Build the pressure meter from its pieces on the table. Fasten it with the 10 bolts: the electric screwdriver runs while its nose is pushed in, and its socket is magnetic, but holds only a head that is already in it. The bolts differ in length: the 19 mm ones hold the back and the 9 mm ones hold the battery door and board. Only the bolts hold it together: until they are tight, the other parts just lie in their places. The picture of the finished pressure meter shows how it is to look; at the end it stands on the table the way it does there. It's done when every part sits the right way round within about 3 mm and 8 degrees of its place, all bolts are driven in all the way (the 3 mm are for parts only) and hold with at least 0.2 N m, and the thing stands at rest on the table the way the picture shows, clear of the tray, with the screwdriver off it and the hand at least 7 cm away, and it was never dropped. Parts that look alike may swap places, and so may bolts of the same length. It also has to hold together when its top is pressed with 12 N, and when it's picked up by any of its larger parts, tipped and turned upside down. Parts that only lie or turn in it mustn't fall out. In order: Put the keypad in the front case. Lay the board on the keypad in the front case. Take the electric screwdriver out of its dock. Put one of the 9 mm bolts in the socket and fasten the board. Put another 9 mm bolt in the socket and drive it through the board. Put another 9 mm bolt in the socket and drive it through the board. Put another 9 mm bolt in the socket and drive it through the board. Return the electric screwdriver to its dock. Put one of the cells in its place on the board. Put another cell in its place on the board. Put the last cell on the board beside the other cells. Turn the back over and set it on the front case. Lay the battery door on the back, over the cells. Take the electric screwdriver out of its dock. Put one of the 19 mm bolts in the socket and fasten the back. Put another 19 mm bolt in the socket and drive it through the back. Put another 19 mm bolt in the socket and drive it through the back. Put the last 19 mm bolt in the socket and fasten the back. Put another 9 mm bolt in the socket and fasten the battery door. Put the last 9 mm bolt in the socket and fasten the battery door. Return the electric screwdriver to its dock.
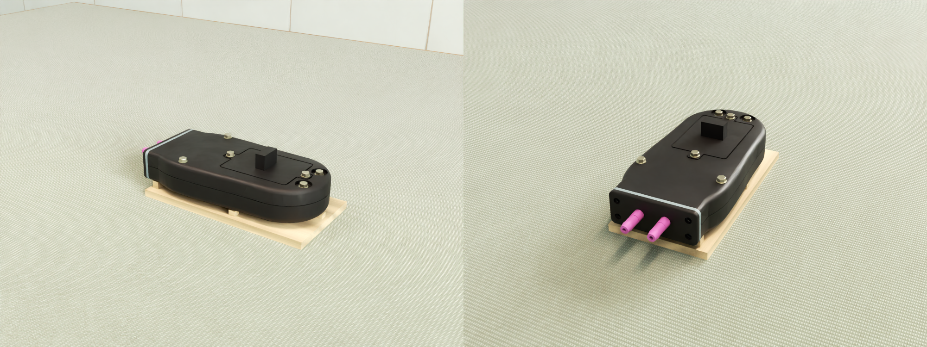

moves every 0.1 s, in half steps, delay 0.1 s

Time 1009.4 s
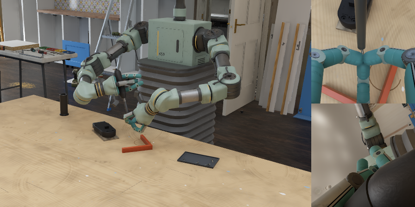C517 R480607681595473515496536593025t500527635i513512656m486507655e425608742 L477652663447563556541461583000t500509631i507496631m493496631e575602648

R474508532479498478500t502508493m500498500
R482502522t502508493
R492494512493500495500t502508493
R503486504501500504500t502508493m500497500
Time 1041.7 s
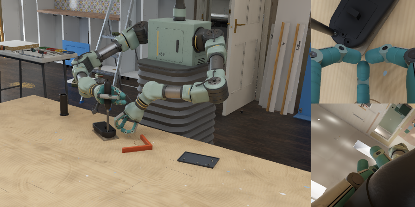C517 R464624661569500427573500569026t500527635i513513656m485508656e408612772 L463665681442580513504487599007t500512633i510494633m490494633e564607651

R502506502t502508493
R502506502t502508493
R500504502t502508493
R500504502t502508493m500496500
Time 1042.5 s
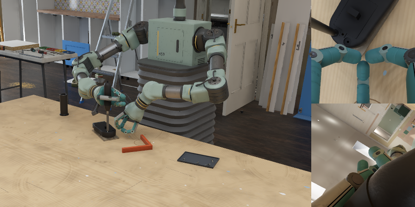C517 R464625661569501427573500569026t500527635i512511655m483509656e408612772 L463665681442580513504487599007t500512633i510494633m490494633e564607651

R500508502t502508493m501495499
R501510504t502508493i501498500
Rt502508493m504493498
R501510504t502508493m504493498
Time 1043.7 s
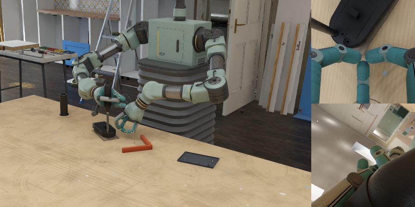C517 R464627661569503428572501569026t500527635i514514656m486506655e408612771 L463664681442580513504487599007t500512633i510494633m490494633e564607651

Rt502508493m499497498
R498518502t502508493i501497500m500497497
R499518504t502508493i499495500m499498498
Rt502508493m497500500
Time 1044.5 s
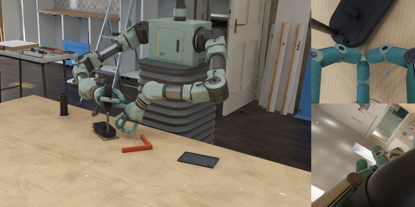C517 R464627661569503427573500569028t500527635i515515656m485507653e408612771 L463664681442580513504487599007t500512633i510494633m490494633e564607651

Rt502508493i498493499
Rt502508493m502498500
Rt502508493i501495499m503498500
Rt502508493m502498500
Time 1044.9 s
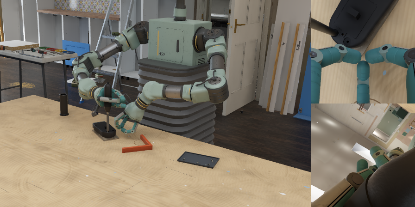C517 R464627661569503427573500569025t500527635i513513656m486507654e408612771 L463664681442580513505487599007t500512633i510494633m490494633e564607651

Rt502508493i500494499
R501518504t502508493
Rt502508493i499495499
Rt502508493m501497500
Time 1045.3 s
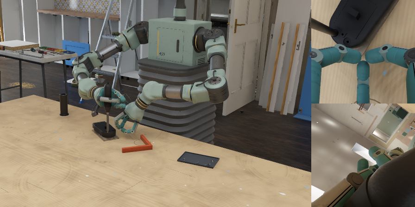C517 R464627661569503427573500569023t500527635i511511655m486508655e408612771 L463664681442580513505487599007t500512633i510494633m490494633e564607651

Rt502508493
R499518504t502508493m500498500
Rt502508493i500496500m499498500
Rt502508493
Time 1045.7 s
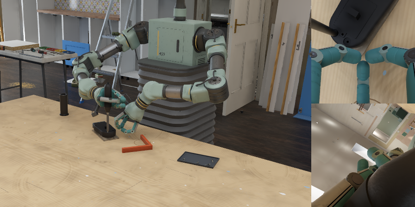C517 R464628661569504427573500569023t500527635i510510654m485508655e408612771 L463664681442580513505487599007t500512633i510494633m490494633e564607651

Rt502508493i501497500
Rt502508493i503498501
Rt502508493i504499501
Rt502508493m501497500
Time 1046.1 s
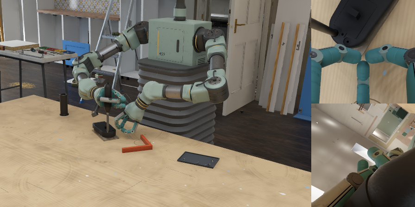C517 R464628661569503427573500569026t500527635i512512655m484509656e408612771 L463664681442580513505487599007t500512633i510494633m490494633e564607651

Rt502508493
Rt502508493
Rt502508493i501497500m500497500
Rt502508493
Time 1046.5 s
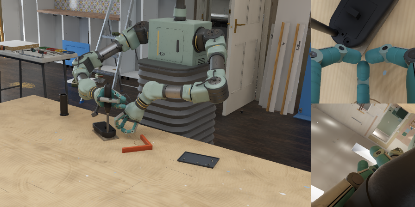C517 R464628661569503427573500569029t500527635i514513656m481510657e408612771 L463664681442580513505487599007t500512633i510494633m490494633e564607651

Rt502508493m501496499
Rt502508493m503495499
Rt502508493i500497500m504494499
Rt502508493m504494498
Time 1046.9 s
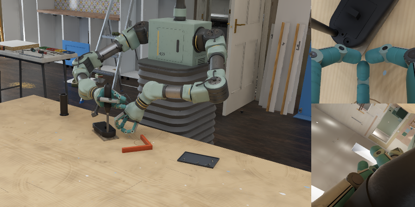C517 R464628661569503427573501569028t500527635i514513656m482510657e408612771 L463664681442580513505487599007t500512633i510494633m490494633e564607651

R501516504t502508493i499496499
Rt502508493i500496499m501495499
Rt502508493i500496499m502496499
R501516504t502508493
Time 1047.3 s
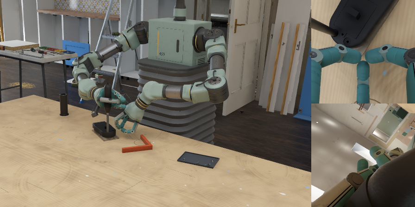C517 R464628661569503427573500569025t500527635i512512655m484508656e409612771 L463664681442580513505487599007t500512633i510494633m490494633e564607651

Rt502508493i500496500
Rt502508493i499496500
R501516504t502508493m501496499
Rt502508493i501497500
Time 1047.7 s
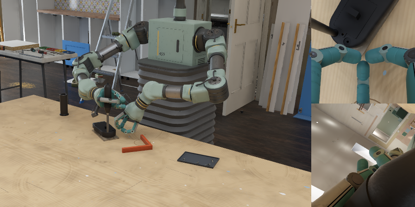C517 R464628661569503427573500569024t500527635i512512655m486507655e409612771 L463664681442580513505487599007t500512633i510494633m490494633e564607651

Rt502508493
Rt502508493
R501516504t502508493
Rt502508493
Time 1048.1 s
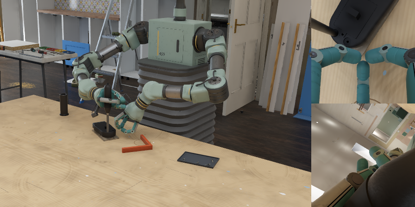C517 R464628661569503427573500569024t500527635i512512655m486507655e409612771 L463664681442580513504487599007t500512633i510494633m490494633e564607651

R501516504t502508493
Rt502508493m500497500
Rt502508493
R501516504t502508493m499498500
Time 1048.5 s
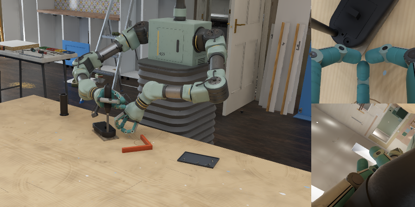C517 R464628661569503427573501569025t500527635i512512655m485507655e409612771 L463664681442580513505487599007t500512633i510494633m490494633e564607651

Rt502508493
Rt502508493
Rt502508493
Rt502508493
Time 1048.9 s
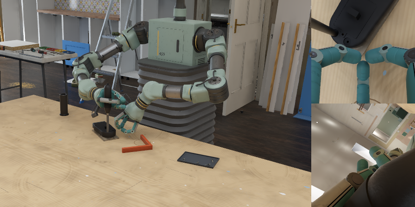C517 R464628661569503428572500569025t500527635i512512655m485508655e409612771 L463664681442580513505487599007t500512633i510494633m490494633e564607651

Rt502508493i501496500e515524501
R501516504t502508493
Rt502508493
Rt502508493
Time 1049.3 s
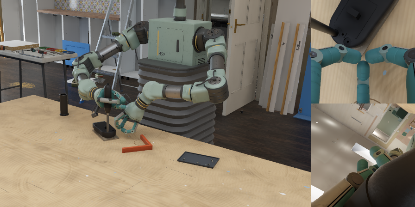C517 R464628661569503427573501569026t500527635i513513656m485508655e409612771 L463664681442580513504487599007t500512633i510494633m490494633e564607651

R501518504t502508493
Rt502508493
Rt502508493
Rt502508493
Rt502508493
Rt502508493
Rt502508493
Rt502508493
